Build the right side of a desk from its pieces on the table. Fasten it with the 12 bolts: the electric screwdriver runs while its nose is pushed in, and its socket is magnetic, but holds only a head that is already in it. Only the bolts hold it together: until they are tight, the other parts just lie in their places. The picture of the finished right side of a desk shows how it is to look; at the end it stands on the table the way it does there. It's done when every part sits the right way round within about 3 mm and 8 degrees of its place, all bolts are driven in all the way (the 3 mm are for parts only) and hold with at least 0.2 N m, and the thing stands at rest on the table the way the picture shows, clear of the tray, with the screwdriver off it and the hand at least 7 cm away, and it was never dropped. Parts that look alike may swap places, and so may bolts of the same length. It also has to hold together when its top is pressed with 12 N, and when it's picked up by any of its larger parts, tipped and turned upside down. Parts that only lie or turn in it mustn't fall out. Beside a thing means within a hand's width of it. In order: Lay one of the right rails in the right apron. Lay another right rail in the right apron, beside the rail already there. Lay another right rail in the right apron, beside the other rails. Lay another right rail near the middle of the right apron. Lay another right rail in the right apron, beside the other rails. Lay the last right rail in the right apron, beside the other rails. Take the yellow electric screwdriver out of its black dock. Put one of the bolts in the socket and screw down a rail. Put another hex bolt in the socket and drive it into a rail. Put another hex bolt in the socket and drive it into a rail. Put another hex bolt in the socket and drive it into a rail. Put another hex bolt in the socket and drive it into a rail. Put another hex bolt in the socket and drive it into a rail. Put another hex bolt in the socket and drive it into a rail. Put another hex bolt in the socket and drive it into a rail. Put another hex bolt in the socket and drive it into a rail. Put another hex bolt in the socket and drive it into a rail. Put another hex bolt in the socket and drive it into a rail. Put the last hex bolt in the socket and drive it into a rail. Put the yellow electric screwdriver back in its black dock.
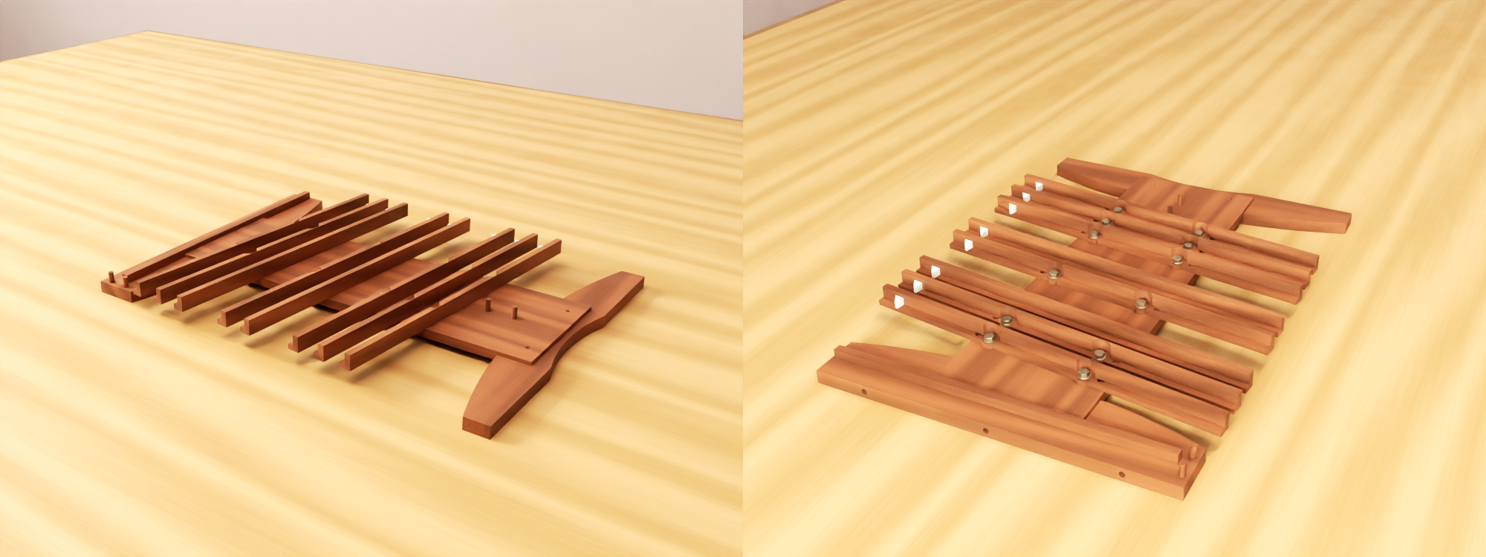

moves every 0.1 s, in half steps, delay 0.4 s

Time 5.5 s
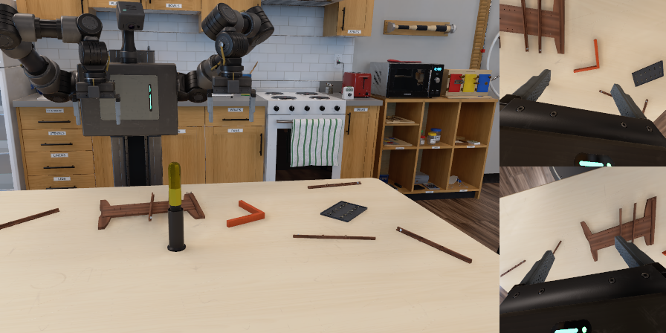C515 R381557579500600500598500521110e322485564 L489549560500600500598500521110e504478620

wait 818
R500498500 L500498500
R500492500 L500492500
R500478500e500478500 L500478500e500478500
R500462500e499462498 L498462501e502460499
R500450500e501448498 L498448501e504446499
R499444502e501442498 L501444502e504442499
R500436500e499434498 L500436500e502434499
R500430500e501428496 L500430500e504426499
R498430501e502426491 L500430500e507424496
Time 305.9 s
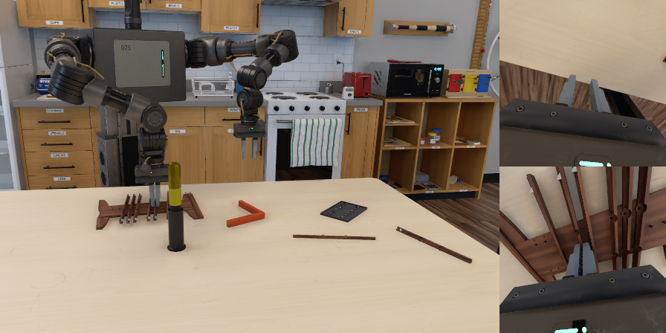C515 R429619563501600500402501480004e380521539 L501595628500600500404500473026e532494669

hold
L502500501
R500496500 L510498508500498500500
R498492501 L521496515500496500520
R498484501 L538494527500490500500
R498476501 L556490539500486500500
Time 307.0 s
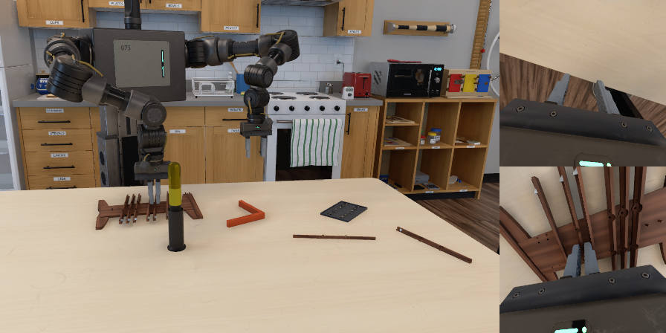C515 R428615563501600500402501480009e379518538 L510593634500600500406500466046e535493683

R471444479e469442484 L580490567502476499500
R469444477e469436486 L580494572502474499500
R469440477 L578494574502474499500e493512574
R471438477e462446490 L581496575499474498500
R468446480 L575502579499474498500
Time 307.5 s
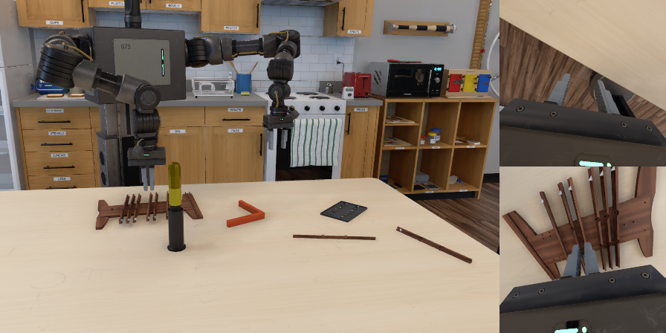C515 R423602559501600500402501480009e372506534 L532589650500600500415500448046e537493706

R471438477e464434497 L573498578499474498500
R469442479e465434499 L570502581502474499500
R469444479 L566502582502474499500
R471448477 L564504582500472500500
R470448475 L559510586499470498500
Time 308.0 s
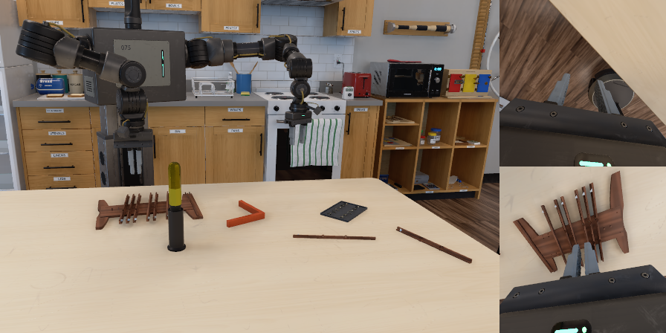C515 R416587553501600500402501480009e363491531 L552588670500600500429500429046e534496725

R470442475e460448507 L555514589501470498500
R469440477501500502500e462436512 L550516592502470499500
R471444479 L547516591502470499500
R472448481 L546520593499470498500
R472452481 L542526594499470498500
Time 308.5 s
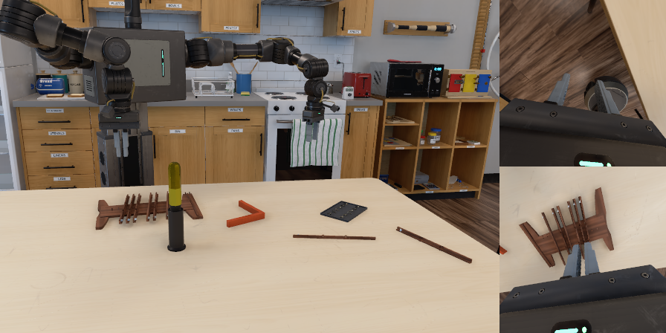C515 R408572547501600500402501480009e352479531 L568590692499600500449500414046e531499735

R475460484 L536530596502470499500
R480468489 L530532595502470499500
R490478492e486476510 L526530586501472498500
R495486495 L522528573499476498500
R498492499 L514522552500482500500
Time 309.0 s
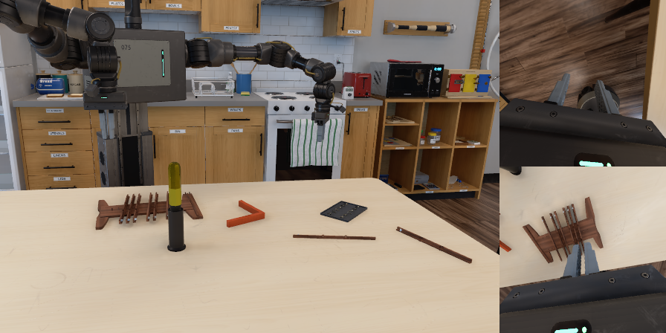C515 R400558542501600500402501480009e342469534 L580595716499600500474500403046e529503739

L506514531500488500500
L502506514
hold
hold
hold
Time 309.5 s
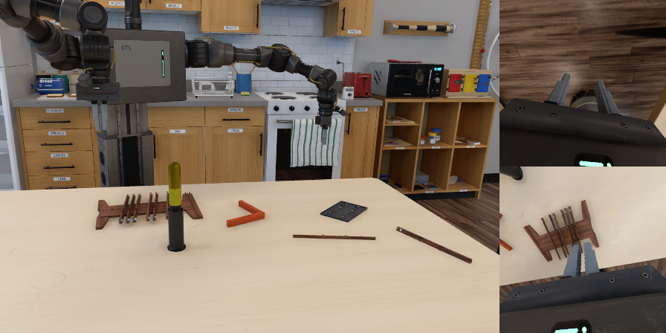C515 R398554541500600500402500480009e340466535 L585602735499600500495500400046e530506739

hold
hold
L500498500
hold
hold
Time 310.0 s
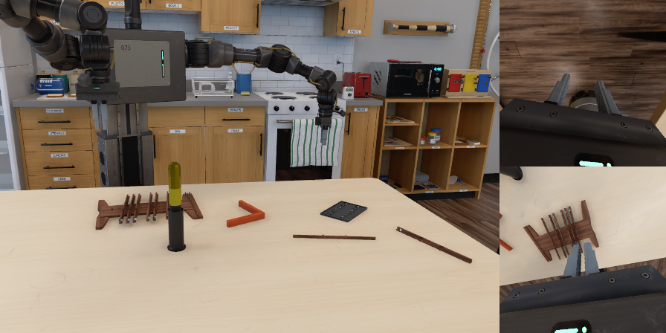C515 R398554541500600500402500480009e340466535 L585603736499600500496500400046e529507739

B500500502
R504500501 L496500509 B500500507
R515500502500498500500 L492500525502496499500 B501500516
R528498505500494500500 L487500543500494500500 B501500526
R538498508500492500500 L482502557500492500500 B502500535
R542498511500492500500e541492507 L478502564500492500500 B502500544
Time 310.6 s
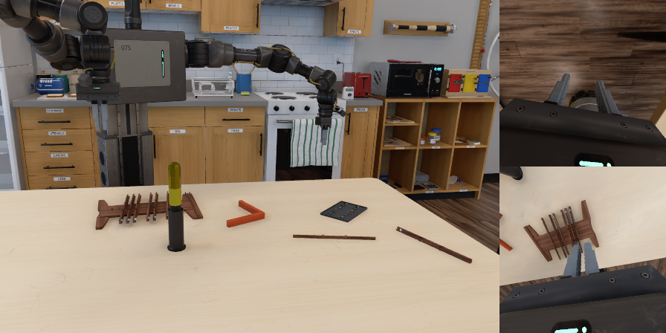C515 R399554541500600500402500479009e341466535 L585602737499600500497500400046e529507740

R539500512500492500500 L475502559500492500500 B503500552
R534500511500492500500 L475500552500492500500 B502500559
R532500512500492500500 L473500547500492500500 B503500565
R528500513500492500500 L472498543500492500500 B503500571
R526500514499494498500 L471500539500494500500 B504500577
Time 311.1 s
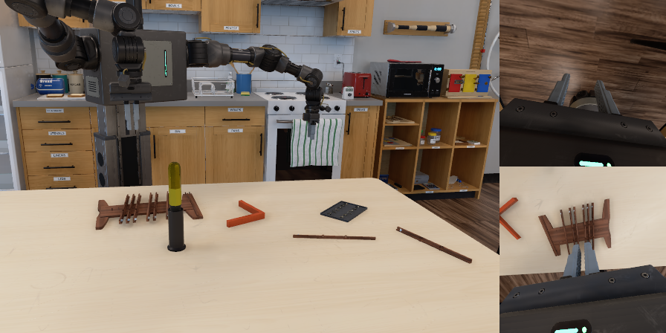C515 R427554547500600500408500460009e370465532 L569602776499600500517501401046e514507767

R523500515499494498500 L472500535500494500500 B504500581
R518498514 L474500526 B504500584
R513498511500496500500 L478498518500496500500 B504500586
R508498508 L485498512 B504500586
R504500505500498500500 L489500507 B504500586
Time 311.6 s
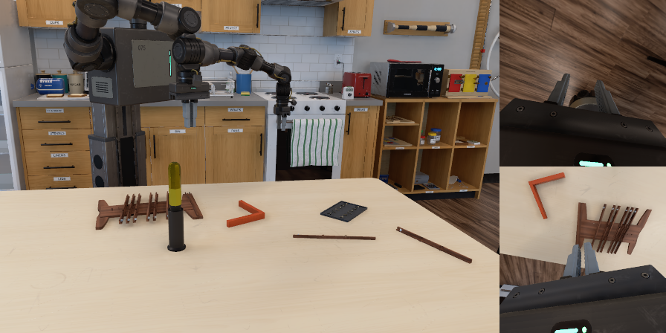C515 R466554566501600500426501433009e414465537 L530603829499600500547501412046e481507802

B504500585
R499500496 L501500498 B504500582
R496500493500502500500 L509498495 B504500580
R495500489 L517498493500502500500 B503500576
R492500488500502500500 L521498492 B503500571
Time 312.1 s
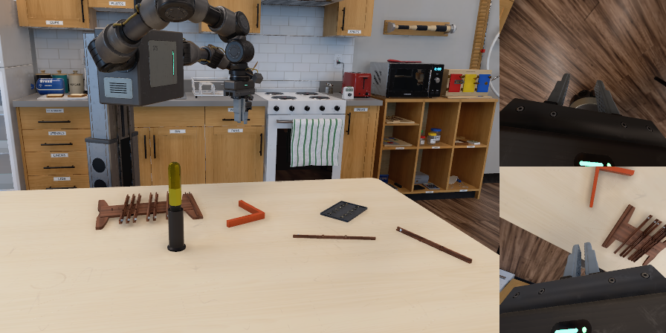C515 R498554599500600500451500413009e458465555 L473603868499600500573501432046e436507825

R491500482500504500500 L530500490500504500500 B503500563
R489500474500506500500 L539498490500506500500 B503500558
R490500470500506500500 L547498489502506499500 B502500550
R491500467500508500500 L549498491502506499500 B502500541
R489500466500508500500e485494469 L556498491500508500500 B502500531
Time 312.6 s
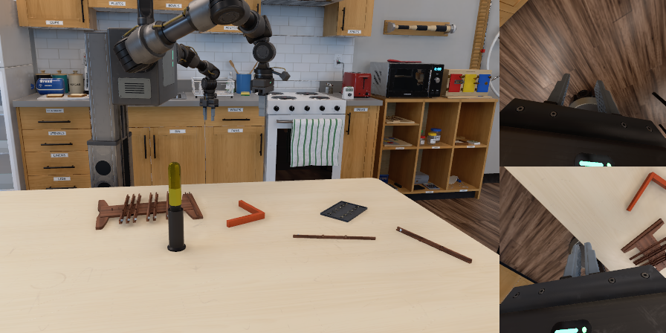C515 R514554628500600500474500403009e487465576 L425603883499600499588500452046e399507834

R490500461500508500500 L560498492500510500500 B501500523
R489500459500508500500 L564498491500510500500 B501500514
R489500459500508500500 L563498489500508500500
R488500458500508500500 L567498488500508500500 B504500494
R488500456500510500500 L569500487500508500500 B508500484
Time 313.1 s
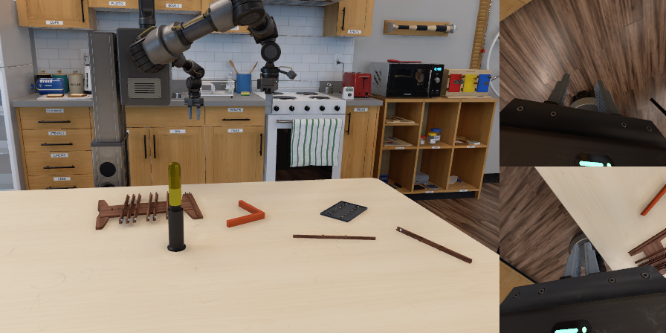C515 R518554638500600500481500402009e498465583 L410603886500600500591500458046e386507835

R487500454500510500500 L575500488500510500500 B514500474
R488504456501510502500 L575500486501510502500 B519500465
R487504460501510502500 L570498483501510502500 B524499457
R486502464500508500500 L563498481500508500500 B528499449
R482500465500508500500 L559498480500508500500 B532498441
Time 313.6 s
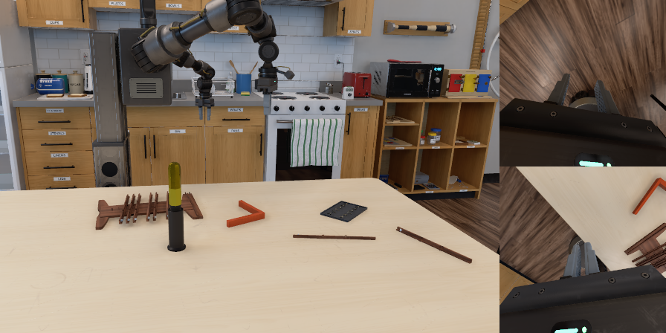C515 R516554625501600500470500404009e494466570 L436603883500600499586500449046e406507835

R481500468500508500500 L551500480500508500500 B536498434
R482500472500508500500 L551500476500508500500 B539497428
R485502475500506500500 L544498478502506499500 B542497424
R484502479500504500500 L537498477502506499500 B544497420
R483500484500504500500 L526498482 B546497417
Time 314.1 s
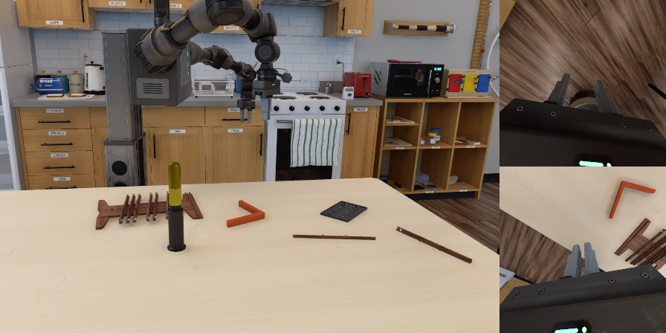C515 R514554594500600500446501416009e480467545 L505603864499600499569500427046e464508825

R487500489 L521498484500504500500 B546496415
R490500492501504502500 L514498484 B546496414
R492500494 L507498488 B546496415
R498500499500500500500 L498498501 B545496419
R503500503e505492505 L492498508 B544497422
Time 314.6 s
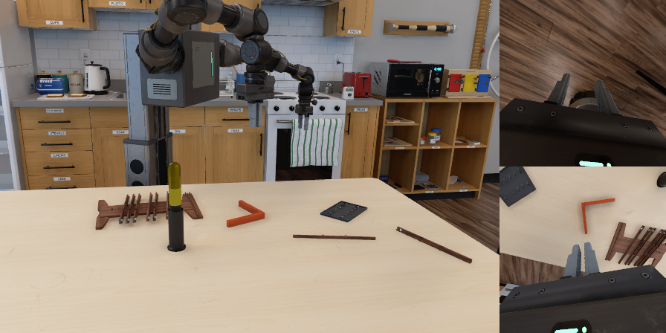C515 R504554559501600500421501438009e457468522 L585603816499600500541500409046e533509792

R508500506500496500500 L486498518500498500500 B541497427
R514498505500496500500 L484500525500496500500 B538497431
R514498505500496500500 L485500523499496498500 B534497436
R518500504500496500500 L483498529499496498500 B531498444
R524500506500494500500 L480496541500494500500 B527498452
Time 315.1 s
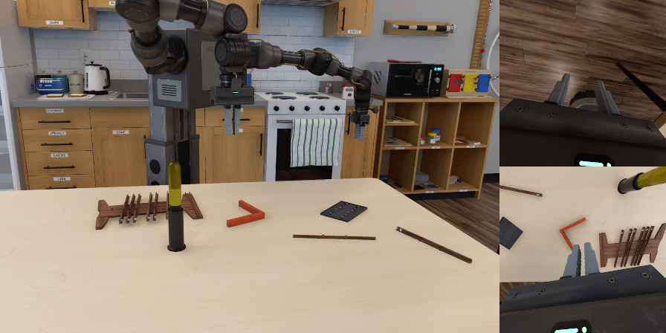C515 R489554531500600500407500464009e433467510 L641602754499600500513501401046e584509747

R531498508499492498500 L479498553500492500500 B522499461
R534496509499492498500 L480500555500492500500 B517499468
R534498509498492501500 L479500560500492500500 B512499477
R533498508498492501500 L480500557498492501500 B507499485
R536500505500492500500 L481500559498492501500 B503499493
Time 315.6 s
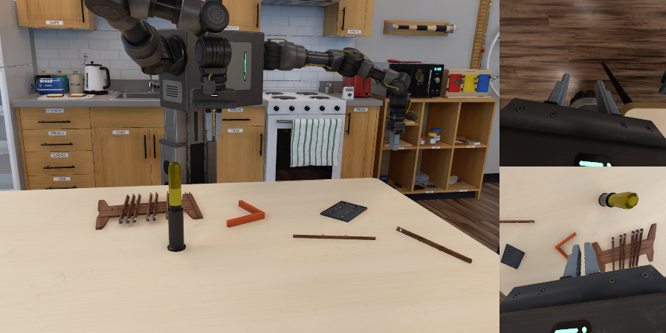C515 R480554515500600501402500478009e422467505 L664602713500600501498501400046e607508716

R531498506500494500500 L484500548500494500500 B500499490
R512498505 L493500519 B499499482
R483500498499502498500 L504498476500502500500e507492488 B499499470
R464502491499508498500e463500500 L512496447500506500500 B500499461
R456502489502510499500 L513492434500508500500 B500499453
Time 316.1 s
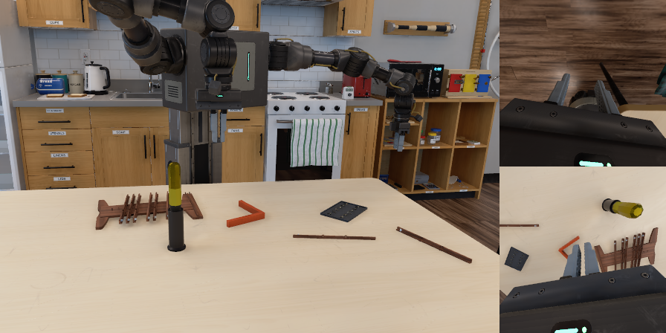C515 R485554513500600500403500476009e427466505 L665603715499600501500501400046e609508717

R461500494500508500500 L510496439500508500500 B500499446
R463502502500506500500 L509502448500508500500 B500499439
R466498505500506500500 L507502450499508498500 B500499433
R466498505500508500500 L502500448499508498500 B500499426
R468500503500508500500 L497498451502506499500 B499499422
